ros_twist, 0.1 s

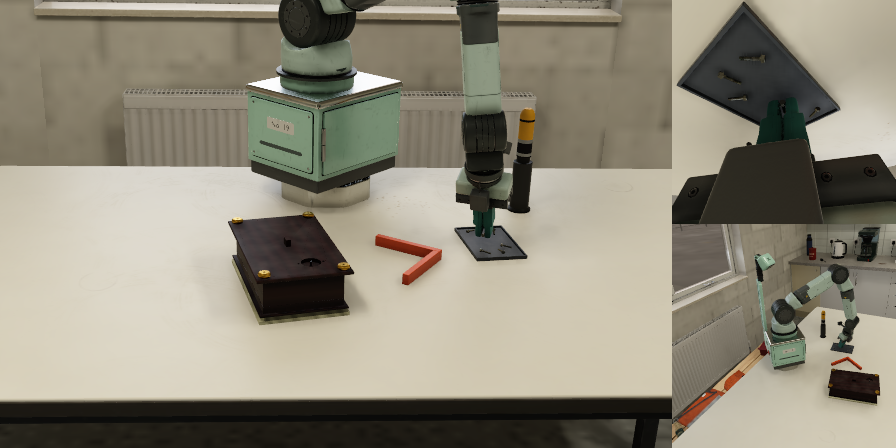R 400 11 30, -12 31 -94, -93 -37 0, 6. Camera 1315 -1418 710, -62 69 -38, 74 68 2

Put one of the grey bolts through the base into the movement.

twist: {linear: {x: 0.005, y: 0.002, z: -0.014}, angular: {x: 0.00, y: 0.00, z: -0.30}}
gripper: {position: 0.000}
